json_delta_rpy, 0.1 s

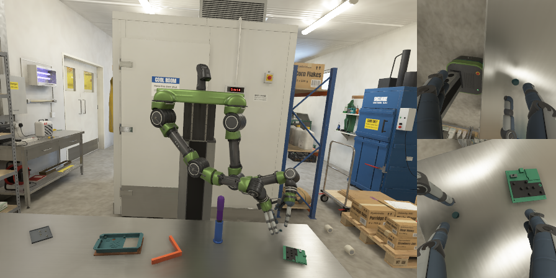R 418 422 817, 32 41 -85, 91 -40 15, 126, tips 0 -75 146, 12 74 147, -12 74 147. L 304 498 815, -12 -21 -97, 99 -2 -12, 126, tips 0 75 146, 12 -74 147, -12 -74 147. Base. Camera 1473 0 1433, -98 5 -17, 4 100 6

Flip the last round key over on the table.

{}
